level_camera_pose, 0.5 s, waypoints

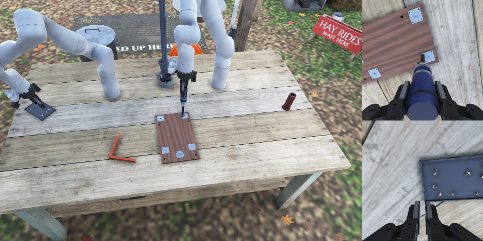R -704 994 884, 17 98 13, -78 5 63, 7. L 43 862 878, 0 100 -1, 14 1 99, 34. Camera 1844, 3 78 63, 100 -3 0
R324749471517598513422505563007 L511715469500600499514501599034

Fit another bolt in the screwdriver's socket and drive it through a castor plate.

R308756480513599508448500585009 L511715469500600499514501599000
